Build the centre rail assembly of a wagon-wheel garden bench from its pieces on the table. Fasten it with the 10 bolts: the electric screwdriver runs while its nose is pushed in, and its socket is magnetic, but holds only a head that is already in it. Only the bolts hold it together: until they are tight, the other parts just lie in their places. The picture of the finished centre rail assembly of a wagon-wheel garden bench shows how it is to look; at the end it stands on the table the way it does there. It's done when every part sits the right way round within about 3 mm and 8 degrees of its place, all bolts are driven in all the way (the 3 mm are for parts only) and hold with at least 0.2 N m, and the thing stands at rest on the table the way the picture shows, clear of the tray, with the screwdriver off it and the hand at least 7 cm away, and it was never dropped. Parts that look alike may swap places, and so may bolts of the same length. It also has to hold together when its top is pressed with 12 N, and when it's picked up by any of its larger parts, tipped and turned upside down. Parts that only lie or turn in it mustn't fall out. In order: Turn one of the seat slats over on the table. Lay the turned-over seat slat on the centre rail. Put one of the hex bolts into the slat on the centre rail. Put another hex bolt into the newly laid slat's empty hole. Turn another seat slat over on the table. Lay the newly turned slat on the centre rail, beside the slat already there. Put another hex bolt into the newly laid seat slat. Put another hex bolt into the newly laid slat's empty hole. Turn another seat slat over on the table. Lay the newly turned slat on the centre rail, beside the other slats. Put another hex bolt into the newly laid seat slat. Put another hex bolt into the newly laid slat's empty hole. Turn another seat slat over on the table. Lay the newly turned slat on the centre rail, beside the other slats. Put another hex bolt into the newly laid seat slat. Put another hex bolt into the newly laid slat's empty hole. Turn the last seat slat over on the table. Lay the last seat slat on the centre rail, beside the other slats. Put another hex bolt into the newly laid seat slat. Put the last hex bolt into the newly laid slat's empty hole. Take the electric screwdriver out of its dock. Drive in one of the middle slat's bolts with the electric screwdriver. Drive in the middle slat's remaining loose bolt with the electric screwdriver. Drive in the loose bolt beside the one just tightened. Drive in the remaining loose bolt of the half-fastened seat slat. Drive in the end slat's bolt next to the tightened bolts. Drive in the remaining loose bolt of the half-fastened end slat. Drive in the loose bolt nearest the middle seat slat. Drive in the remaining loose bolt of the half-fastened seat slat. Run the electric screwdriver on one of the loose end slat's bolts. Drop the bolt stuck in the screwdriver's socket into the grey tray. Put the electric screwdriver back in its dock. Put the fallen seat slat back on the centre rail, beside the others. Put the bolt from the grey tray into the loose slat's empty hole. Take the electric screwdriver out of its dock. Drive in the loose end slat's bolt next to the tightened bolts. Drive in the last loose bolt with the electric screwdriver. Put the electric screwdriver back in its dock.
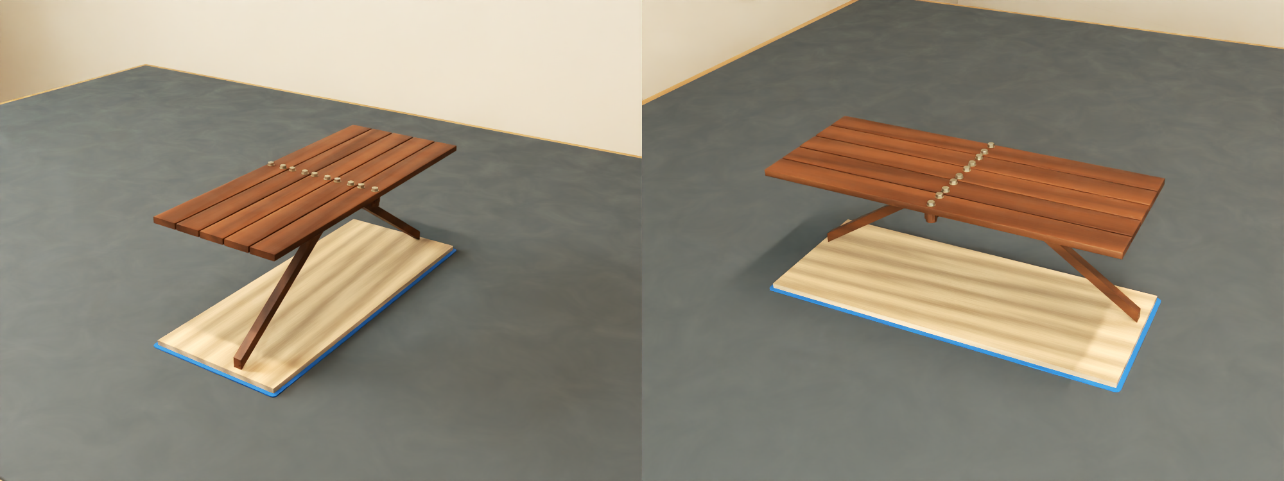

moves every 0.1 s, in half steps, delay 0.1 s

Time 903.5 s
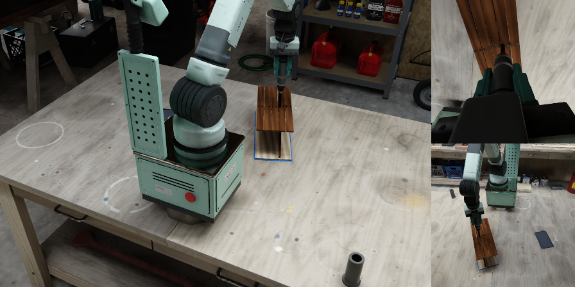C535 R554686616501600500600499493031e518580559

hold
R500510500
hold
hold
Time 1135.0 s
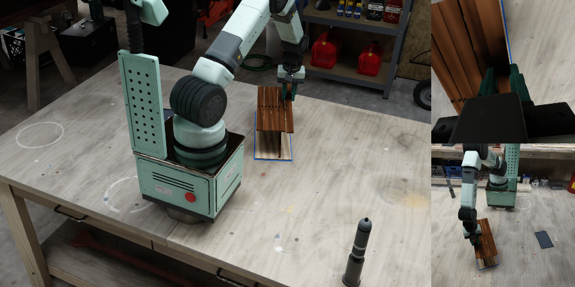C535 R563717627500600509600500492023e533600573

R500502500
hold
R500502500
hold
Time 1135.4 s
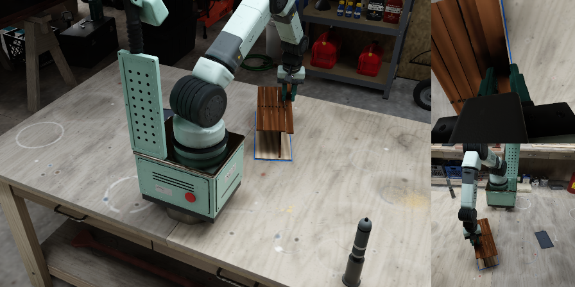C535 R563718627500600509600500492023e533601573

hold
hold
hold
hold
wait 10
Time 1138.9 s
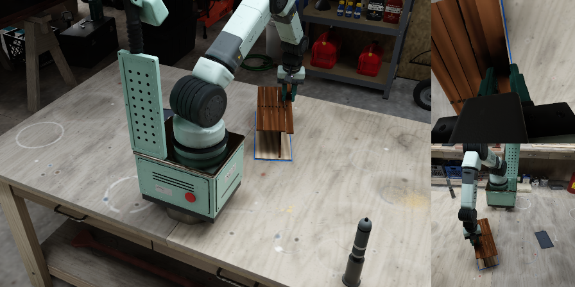C535 R563718627500600509600500492023e533601573

hold
hold
hold
hold
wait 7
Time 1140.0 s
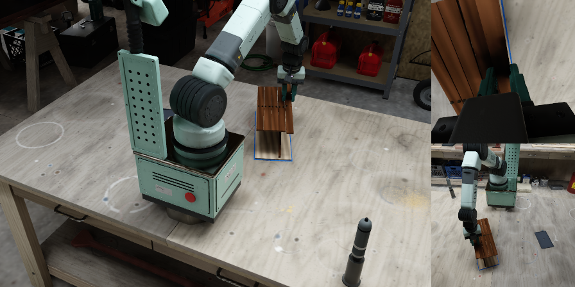C535 R563718627500600509600500492023e533601573

hold
hold
hold
hold
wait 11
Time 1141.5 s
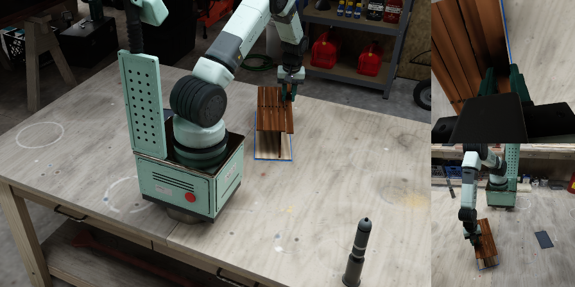C535 R563718627500600509600500492023e533601573

hold
hold
hold
hold
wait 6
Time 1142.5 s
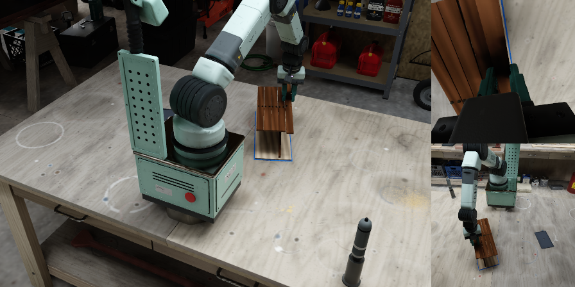C535 R563718627500600509600500492023e533601573

hold
hold
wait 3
R500500498
hold
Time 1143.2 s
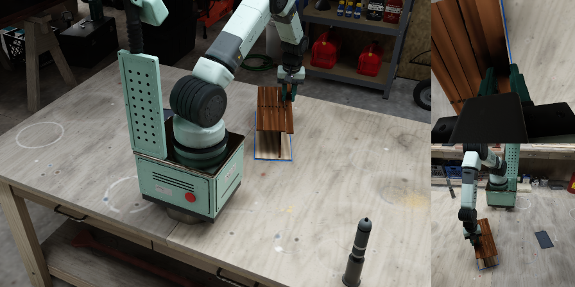C535 R563718627500600509600500492023e533601573

R500500498
hold
hold
hold
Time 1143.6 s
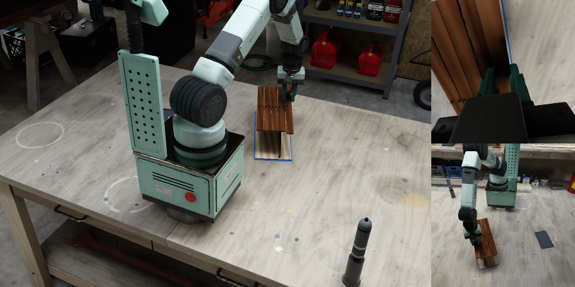C535 R563718627500600509600500492023e533600573

hold
hold
hold
hold
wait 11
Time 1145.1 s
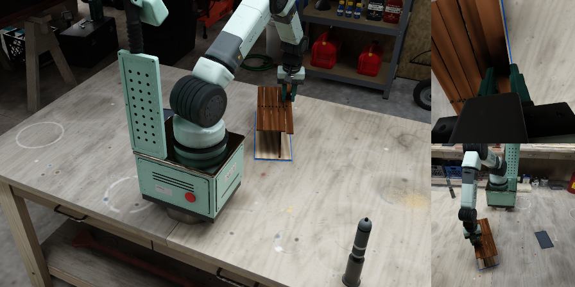C535 R563718627500600509600500492023e533600573

hold
hold
hold
hold
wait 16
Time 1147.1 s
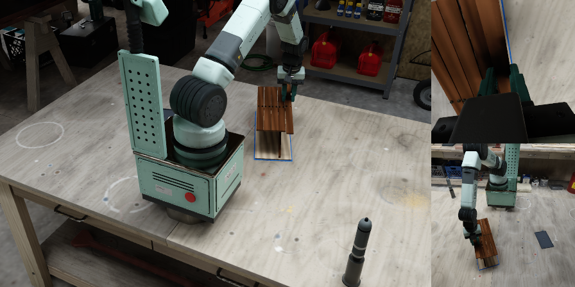C535 R563718627500600509600500492023e533600573

hold
hold
hold
hold
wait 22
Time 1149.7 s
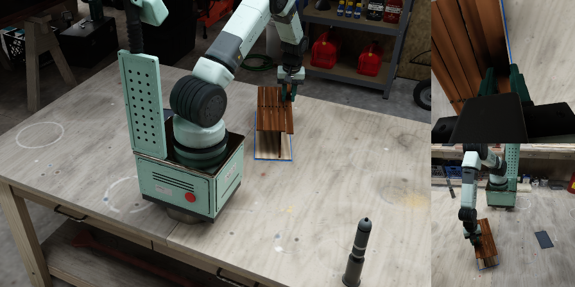C535 R563718627500600509600500492023e533600573

hold
hold
hold
hold
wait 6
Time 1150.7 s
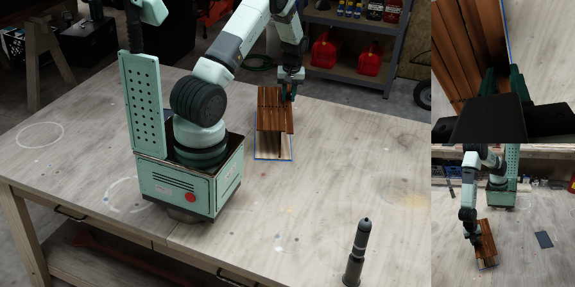C535 R563718627500600509600500492023e533600573

hold
hold
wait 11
R500502500
hold
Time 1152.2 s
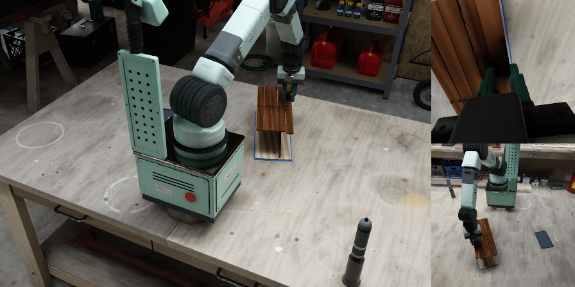C535 R563718627500600509600500492023e533601573

R500504498
hold
R500502498
R502502500
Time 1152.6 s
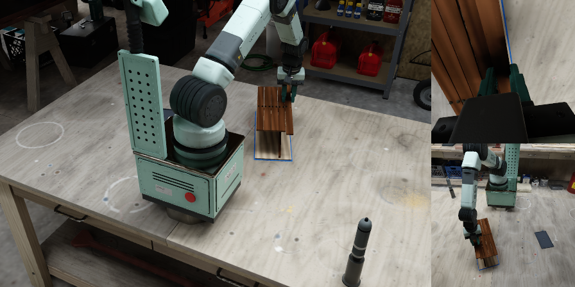C535 R563718627500600509600500492023e533601573

hold
R500504500
hold
R500502498
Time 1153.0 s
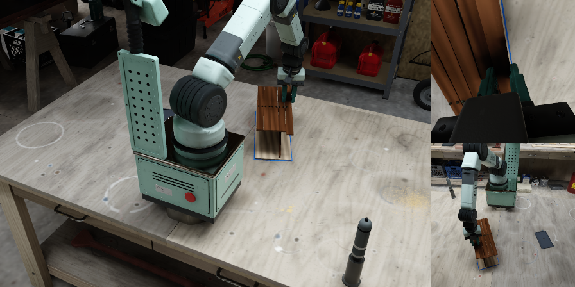C535 R563719627500600509600500492023e534601573

R500500500
hold
hold
hold
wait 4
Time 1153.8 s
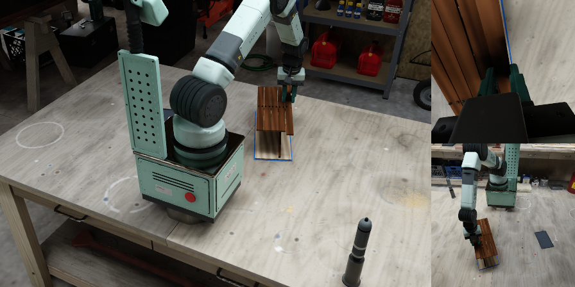C535 R563719627500600509600500492023e534601573

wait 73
R498498502
hold
hold
hold
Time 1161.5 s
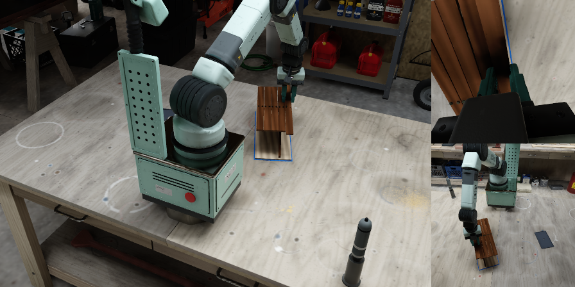C535 R563719627500600509600500492023e533601574

hold
hold
hold
hold
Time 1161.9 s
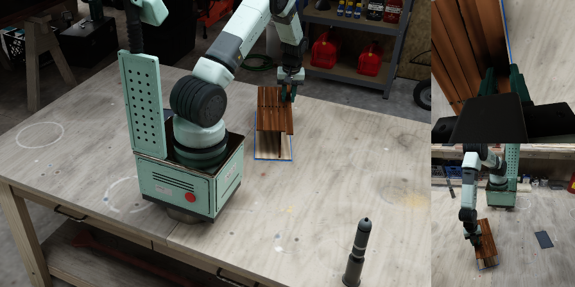C535 R563719627500600509600500492023e533601574

R500502500
hold
R498502500
R500500500
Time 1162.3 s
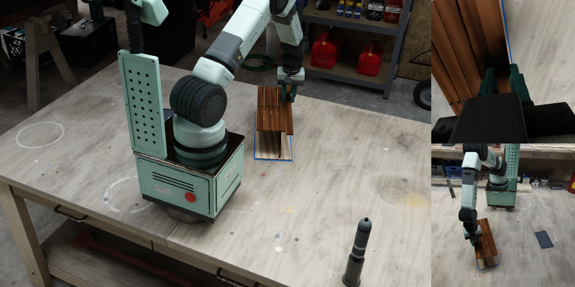C535 R563719627500600509600500492023e533601574

hold
hold
hold
hold
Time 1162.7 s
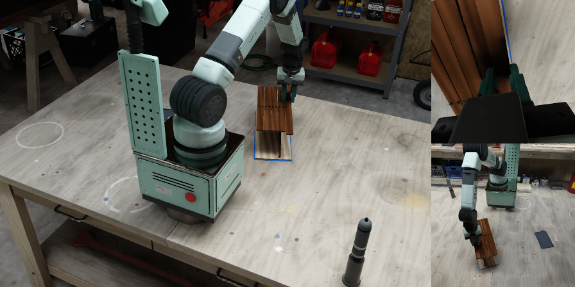C535 R563719627500600509600500492023e533601574

hold
hold
hold
hold
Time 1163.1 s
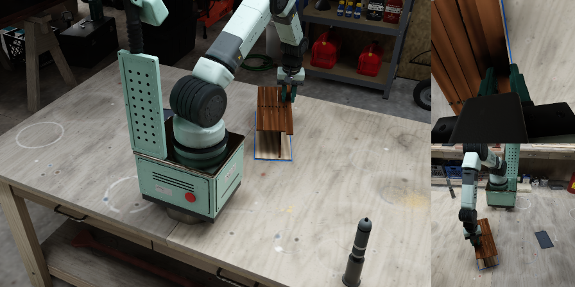C535 R563719627500600509600500492023e533601574

hold
hold
hold
hold
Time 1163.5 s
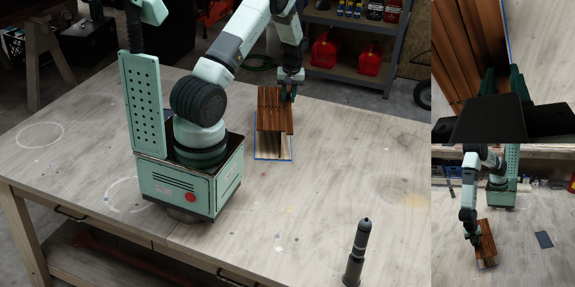C535 R563719627500600509600500492023e533601574

hold
hold
hold
hold
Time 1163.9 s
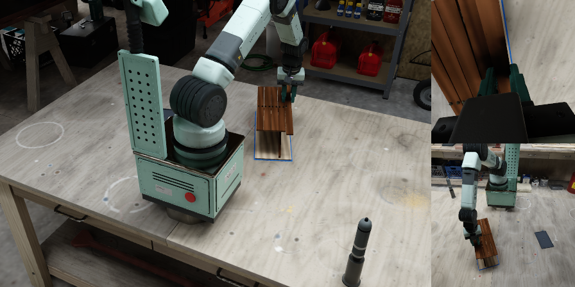C535 R563719627500600509600500492023e533601574

hold
hold
hold
hold
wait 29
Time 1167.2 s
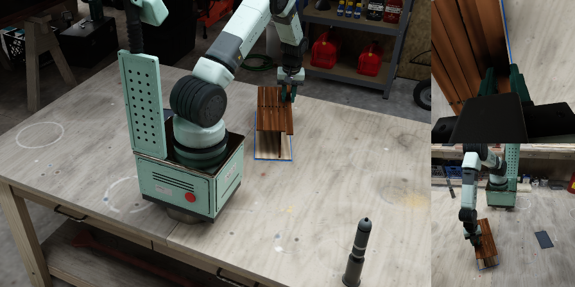C535 R563719627500600509600500492023e533601574

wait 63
R498500500500500500515
R498500502500500500508
hold
hold
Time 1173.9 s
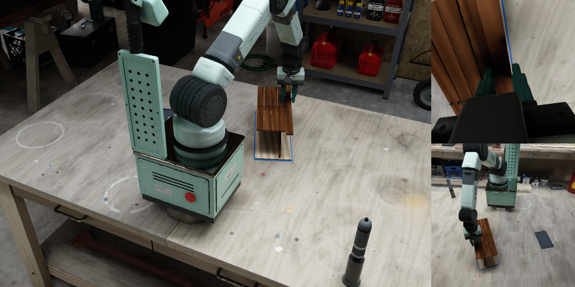C535 R563719627500600509600500492031e533601574

hold
R500494500
R500484500
R486470503502496500500
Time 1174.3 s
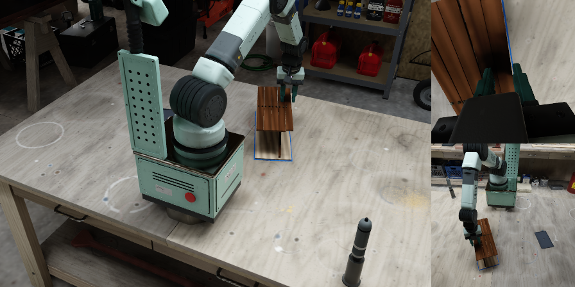C535 R563718627500600509600500492031e533601574

R468460504508490500500
R437462510515482501500
R411476516520474500500
R390488520525468501500
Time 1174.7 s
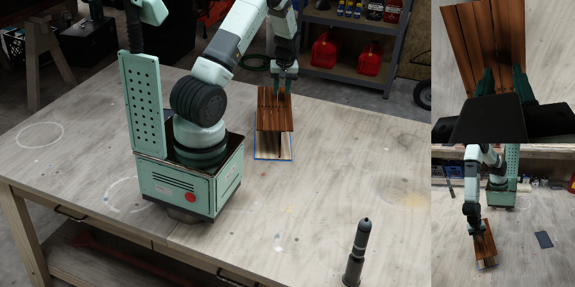C535 R551710629499598518600501504031e529593568

R383496517525466503500
R379502516524466506500
R383504515517466505500
R380508513513466506500
